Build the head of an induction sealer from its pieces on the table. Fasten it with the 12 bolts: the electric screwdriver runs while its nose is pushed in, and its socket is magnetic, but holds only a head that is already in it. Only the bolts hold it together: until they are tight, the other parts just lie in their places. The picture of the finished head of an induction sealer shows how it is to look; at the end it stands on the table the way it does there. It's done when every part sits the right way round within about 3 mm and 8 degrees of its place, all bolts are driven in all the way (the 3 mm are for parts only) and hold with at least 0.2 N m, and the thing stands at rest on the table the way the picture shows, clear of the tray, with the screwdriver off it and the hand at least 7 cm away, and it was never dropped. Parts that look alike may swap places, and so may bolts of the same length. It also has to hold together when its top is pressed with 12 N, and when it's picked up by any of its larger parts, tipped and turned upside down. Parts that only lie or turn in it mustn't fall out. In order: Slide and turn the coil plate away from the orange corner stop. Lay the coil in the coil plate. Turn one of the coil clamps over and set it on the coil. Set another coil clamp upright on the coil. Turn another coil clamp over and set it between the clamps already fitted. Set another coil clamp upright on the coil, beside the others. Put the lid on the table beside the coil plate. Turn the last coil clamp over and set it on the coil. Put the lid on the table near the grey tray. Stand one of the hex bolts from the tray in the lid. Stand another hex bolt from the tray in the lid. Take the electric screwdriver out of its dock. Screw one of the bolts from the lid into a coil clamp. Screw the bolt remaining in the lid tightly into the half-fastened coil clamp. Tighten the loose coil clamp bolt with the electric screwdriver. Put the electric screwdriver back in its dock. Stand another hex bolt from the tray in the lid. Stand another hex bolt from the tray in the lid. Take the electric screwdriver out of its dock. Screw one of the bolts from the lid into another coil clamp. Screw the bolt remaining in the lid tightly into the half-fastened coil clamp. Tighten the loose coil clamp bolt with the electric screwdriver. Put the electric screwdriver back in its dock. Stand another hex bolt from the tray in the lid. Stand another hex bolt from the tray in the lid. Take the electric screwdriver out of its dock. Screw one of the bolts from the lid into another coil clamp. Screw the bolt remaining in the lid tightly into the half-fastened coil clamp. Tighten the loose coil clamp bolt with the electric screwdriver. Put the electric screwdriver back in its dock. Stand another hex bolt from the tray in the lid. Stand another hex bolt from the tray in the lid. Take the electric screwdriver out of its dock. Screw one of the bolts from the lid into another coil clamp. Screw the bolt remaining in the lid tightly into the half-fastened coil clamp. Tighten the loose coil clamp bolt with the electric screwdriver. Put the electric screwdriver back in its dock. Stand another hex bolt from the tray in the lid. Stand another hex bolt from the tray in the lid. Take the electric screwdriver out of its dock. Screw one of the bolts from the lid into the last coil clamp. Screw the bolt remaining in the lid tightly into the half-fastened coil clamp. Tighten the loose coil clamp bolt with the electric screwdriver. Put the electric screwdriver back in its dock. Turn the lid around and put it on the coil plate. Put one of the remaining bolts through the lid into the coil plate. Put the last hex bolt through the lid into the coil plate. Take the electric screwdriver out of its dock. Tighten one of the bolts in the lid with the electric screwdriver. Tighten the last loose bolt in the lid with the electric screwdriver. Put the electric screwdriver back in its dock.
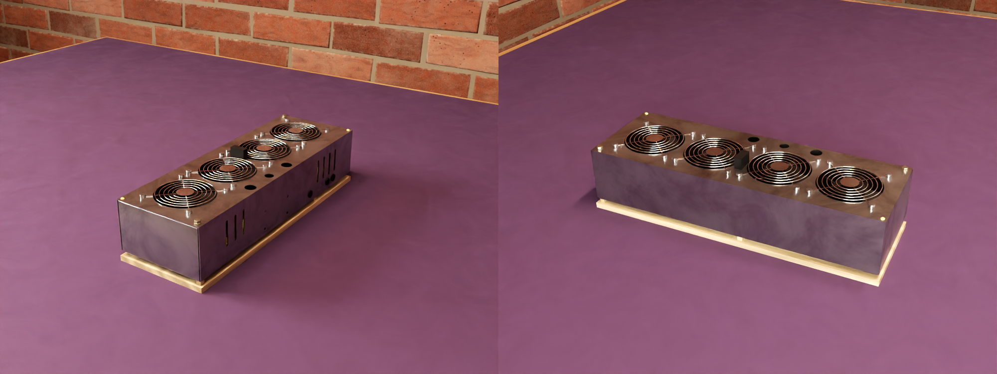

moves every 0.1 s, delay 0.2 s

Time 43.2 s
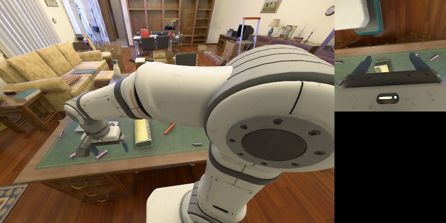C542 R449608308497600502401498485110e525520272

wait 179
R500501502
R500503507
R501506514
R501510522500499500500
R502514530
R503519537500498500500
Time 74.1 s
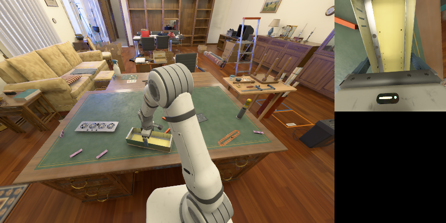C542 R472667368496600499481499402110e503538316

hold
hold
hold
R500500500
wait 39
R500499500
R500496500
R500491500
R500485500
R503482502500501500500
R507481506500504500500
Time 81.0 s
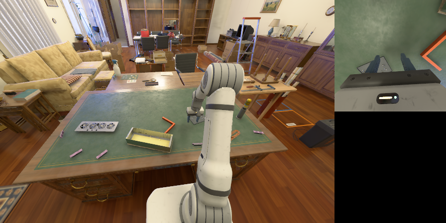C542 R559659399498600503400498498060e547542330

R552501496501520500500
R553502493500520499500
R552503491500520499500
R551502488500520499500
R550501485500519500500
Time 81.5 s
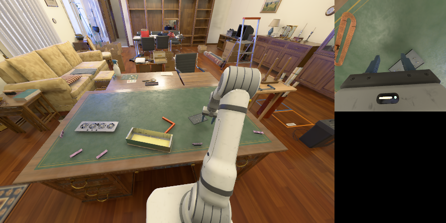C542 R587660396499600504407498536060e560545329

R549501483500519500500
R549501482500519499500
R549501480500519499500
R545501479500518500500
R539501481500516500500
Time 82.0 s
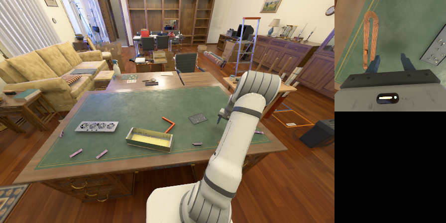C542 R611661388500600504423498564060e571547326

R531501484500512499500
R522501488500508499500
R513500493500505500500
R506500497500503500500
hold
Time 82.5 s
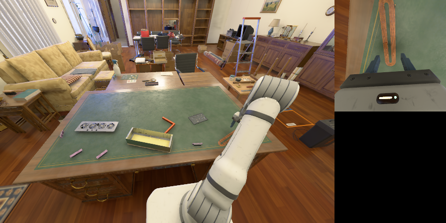C542 R630662378501600504443497582060e581549323

hold
hold
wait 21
R500500500500500500464
R497502498
R493505495
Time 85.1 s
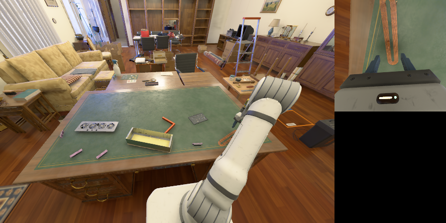C542 R631662377501600504445497583060e582549322

R490510493
R489516492500499500500
R492520493
R495522496
R497521498
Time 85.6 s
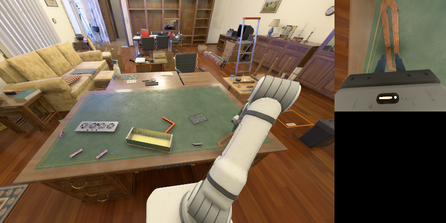C542 R627667374502600504444497583024e581549322

R498518499
R499511500
R500506500
R500502500
hold
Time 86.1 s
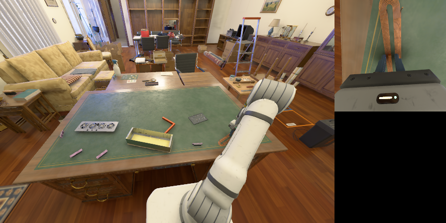C542 R626677373501600504444498583024e583553325

hold
R500500500500500499476
hold
hold
hold
hold
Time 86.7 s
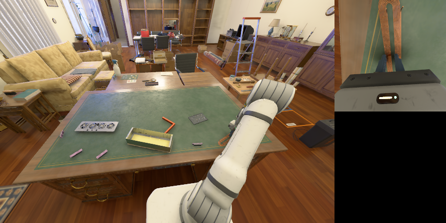C542 R626677373502600504444498583018e583553325

hold
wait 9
R500496500
R499493500
R494489502500501500500
R487486506500502500500
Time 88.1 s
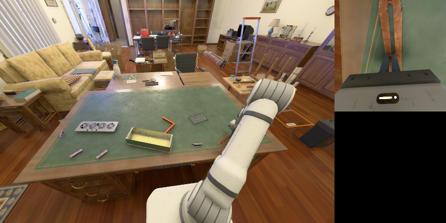C542 R626675373502600504444498583008e582552325

R478483511500503500500
R469483515500504501500
R461485518500505501500
R455487519500506500500
R452489518500507500500
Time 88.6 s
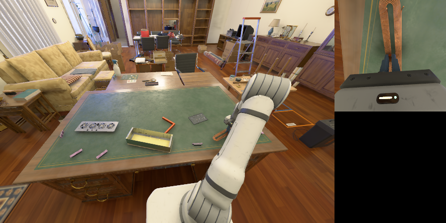C542 R615668379502600504449498586008e576548325

R451490517500507501500
R450490515500506501500
R449490513500506500500
R449491510500507500500
R449492507500507501500
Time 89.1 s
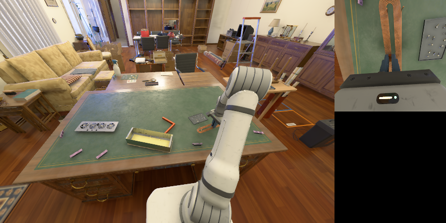C542 R585662388503600503461498592007e558542327

R449493504500507501500
R449493503500507501500
R449494501500507500500
R450494499500507500500
R449493497500507501500
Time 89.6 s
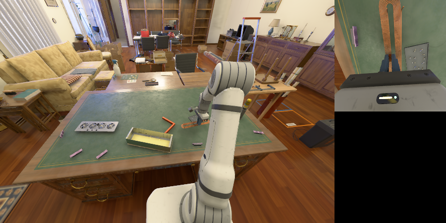C542 R559659390503600503473498596007e547539326

R448492494500507501500
R448493492500507501500
R448495490500507500500
R450495488500507500500
R450495486500507501500
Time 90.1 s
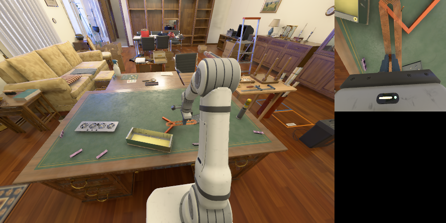C542 R531655387503600502486498599007e534535322

R452495483500507501500
R453497480500508501500
R455497477500508501500
R456498474500507500500
R456500471500507500500
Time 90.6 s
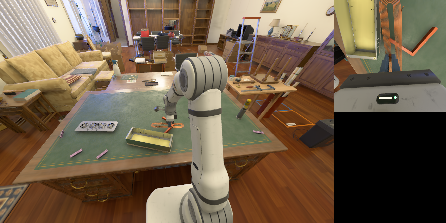C542 R504653378503600502500498600007e523533316

R457502470500508501500
R461505471500508501500
R466509473499507501500
R474515479499505500500
R483519485500503500500
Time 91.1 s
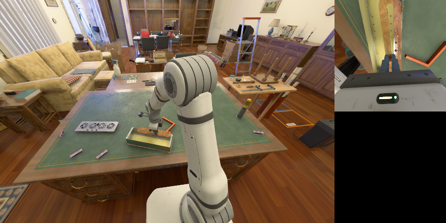C542 R479655361503600501516498599007e512531308

R490522491
R496521495
R499517499
R500511500
R500505501
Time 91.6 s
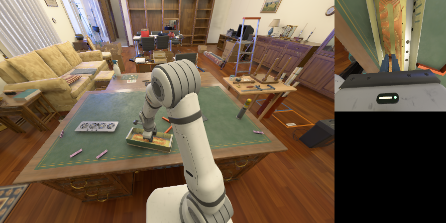C542 R474665356503600501518498598008e506534311

hold
hold
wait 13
R501502499
R501505499
R501508500
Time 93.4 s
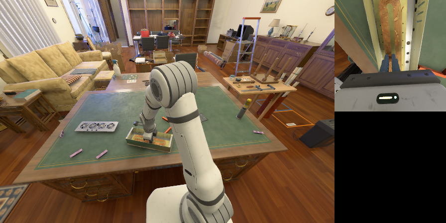C542 R474667356503600501518498598007e505536313

R501510501501501499500
R501509500
R501506500
hold
R500500500
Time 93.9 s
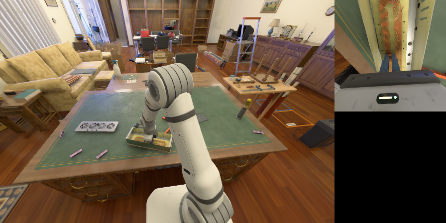C542 R474672356504600502519497598007e503538315

hold
hold
R500500500
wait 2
R500501500
hold
R500502501
hold
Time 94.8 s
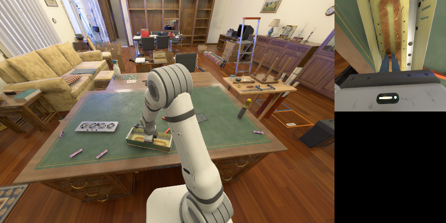C542 R474673356504600502519497598007e503538316

R500502500
R500502500
R500500500
hold
hold
hold
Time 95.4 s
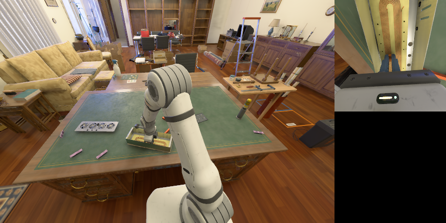C542 R474673357504600502519497598007e503539317

hold
hold
hold
hold
hold
hold
hold
hold
hold
hold
hold
hold
hold
hold
hold
hold
hold
hold
R500500499500499500500
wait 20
R500500500500500500514
R500500500500500500513
hold
hold
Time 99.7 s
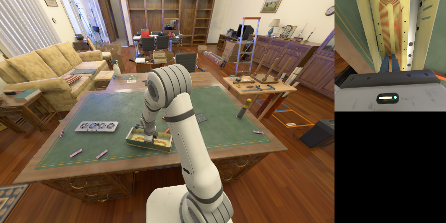C542 R474673356504600502518497598008e503538316

hold
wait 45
R500498500
R500495500
R500491500
R500486500
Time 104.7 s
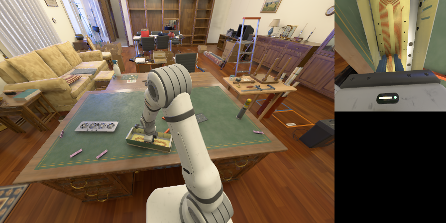C542 R474673356504600502518497598021e503538316

R499481500
R499476500
R499474499500499500500
R499475499500496500500
R498479499501492499500
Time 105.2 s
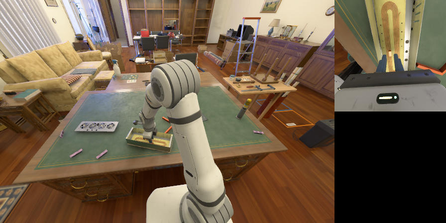C542 R474662356504600502518497598021e507533309

R496484499502487497500
R494489498504481496540
R491494497504475495540
R490496496504472494540
R489497496505470493540
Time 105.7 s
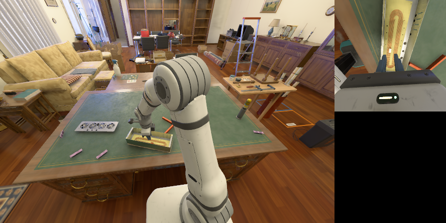C542 R473654355507599508493493599026e509530304

R489498497505470493540
R489498497504470492540
R489498497504470492539
R489498497504470492500
R489498497503470491500
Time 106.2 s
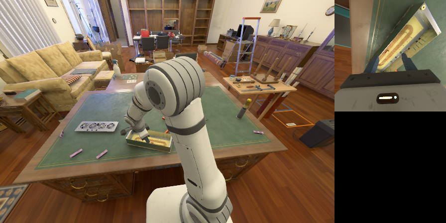C542 R468653354513596523435490576075e504530299

R488499497503470491500
R487500497504471491500
R487500497504471490500
R487500497503471490500
R488500496503471490500
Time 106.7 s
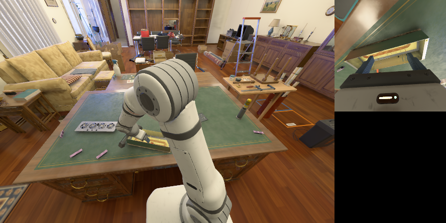C542 R463652353512592536406499534096e501530296

R488500496503471490500
R487501496503471489500
R486501496503471488500
R486501496504471488500
R487501496504472488500
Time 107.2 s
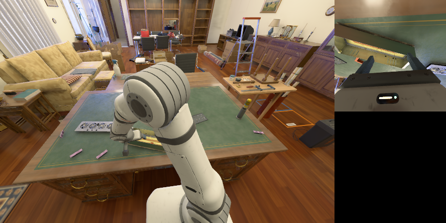C542 R455652352507587548406521475096e496531293

R487501496504472488500
R486501496504472488500
R486501495504471488500
R486502496504472487500
R486502496504472487500
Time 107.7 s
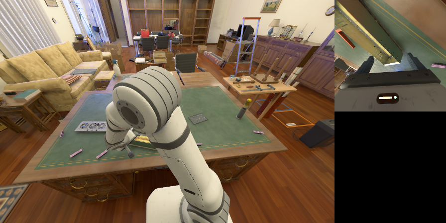C542 R448652352499583556434542437096e493532291

R486502496505472487500
R486502495505472487500
R485502494505473487500
R485502495506473487500
R485502495506473486500
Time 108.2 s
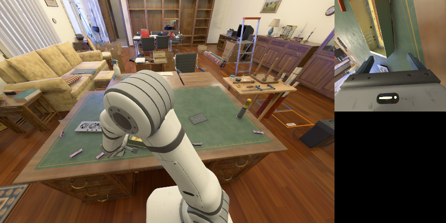C542 R438653349488579560492559420096e490533289

R485502494506473486500
R484502494507473487500
R485503494507472487500
R484503494507473486500
R484503494508473486500
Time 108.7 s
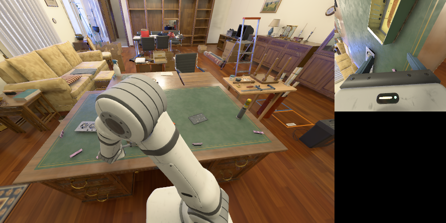C542 R428654346476576560547563438096e486535289

R483504494508473487500
R484504494509473487500
R484504494509473487500
R484504494509474487500
R484505494510474487500
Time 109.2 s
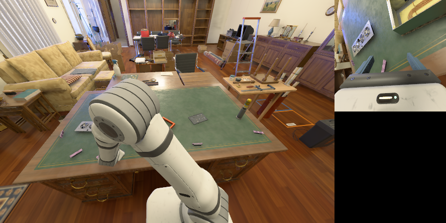C542 R419657342467574558581554477096e484536289

R484506494510473487500
R484507493510473487500
R484507493511474487500
R484507492511474488500
R484507493511474488500
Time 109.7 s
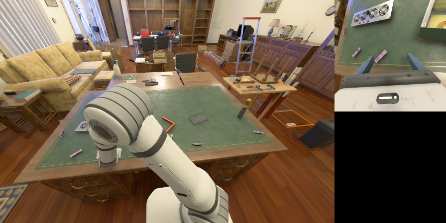C542 R409661336456573553589528535096e479540290

R486507494511475489500
R487508493510478491500
R490506494508483493500
R493504496505488495500
R496502498503493497500
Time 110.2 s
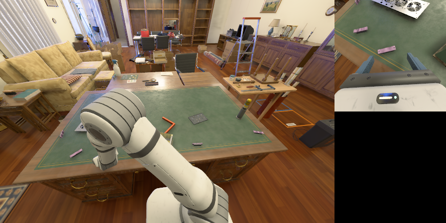C542 R403666332449572547569502572096e475543291

hold
R500500499500499500500
hold
hold
hold
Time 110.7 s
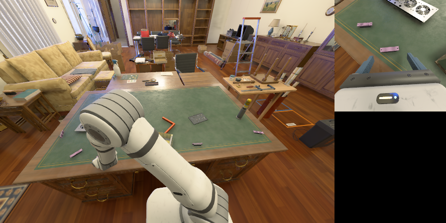C542 R402667331448573545564498577096e474544292

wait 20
R498501502500500500494
R495504504
R490510506
R485514509
R484516510500499500500
R487516510
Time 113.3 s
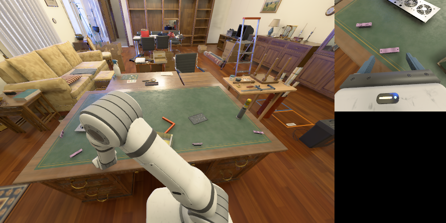C542 R400669332448573545564498577090e472546293

R491512508
R495507505500500500503
R498503502500500500503
R499500500501500500503
R500500500501500500495
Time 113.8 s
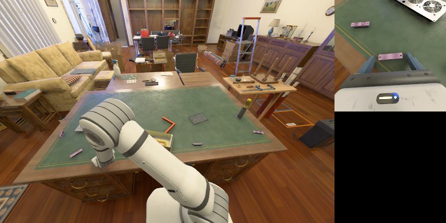C542 R394676337448573545563498577090e466553297

R500500500
R500500500500500500494
R500499500500500500494
hold
R500500500499500500494
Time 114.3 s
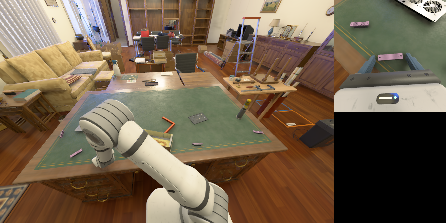C542 R393676337448572545563497577087e466554297

hold
R500500500500500500494
hold
R500500500500500500494
hold
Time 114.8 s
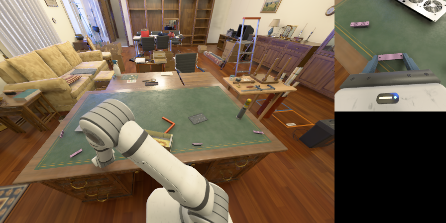C542 R393676337448573545563498577070e466553297

hold
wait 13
R500498500
R500495500
R500492500499502501500
R501488501498505503500
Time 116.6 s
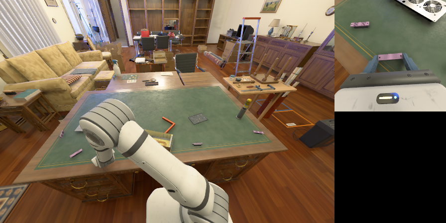C542 R393676337448573545563498577070e466553297

R501487501495509506500
R502486500492514509500
R502488500490519511500
R503491501488523513500
R503493502488524515500
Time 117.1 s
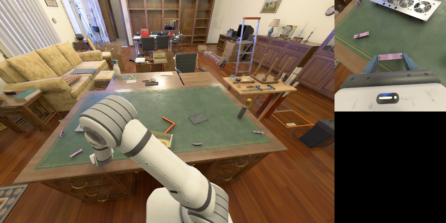C542 R394669337448571547575512565070e469550295

R503493502488525516500
R503494501487525516500
R503496502487525516500
R503497502488525516500
R503498501488525516500
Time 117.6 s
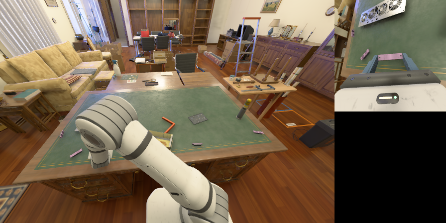C542 R395664340451569554586550514070e470548292

R503498501488524516500
R503499501489524517500
R503499501489525517500
R503499501489525517500
R503499501490525517500
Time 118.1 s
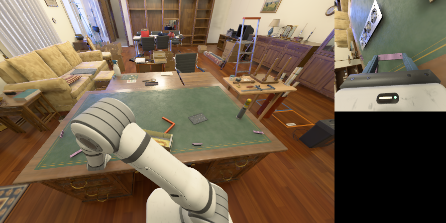C542 R397663342457567560561571465070e469548290

R504500501490525517500
R504500501491525518500
R504500501491525518500
R504501501491525518500
R503501501492525518500
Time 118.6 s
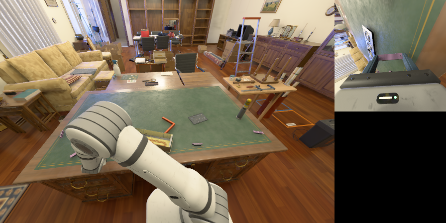C542 R400663343464566566516574435070e467549288

R503501501492525518500
R503501501493525518500
R504502501493525519500
R504502501494525519500
R505503501494525518500
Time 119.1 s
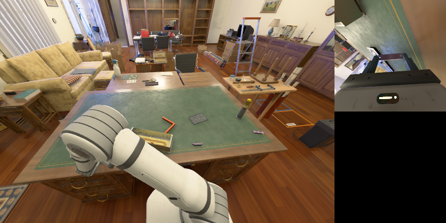C542 R404664344474565571459559431070e465551287

R504504500494525518500
R503505500495526518500
R504506500495526518500
R504507500496526518500
R504507500497525517500
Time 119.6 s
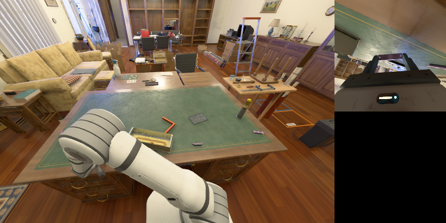C542 R407668343488567574412526461070e462554287

R503509500497522515500
R503511500498518511500
R502511500498512508500
R501511499499506504500
R501508500500503502500
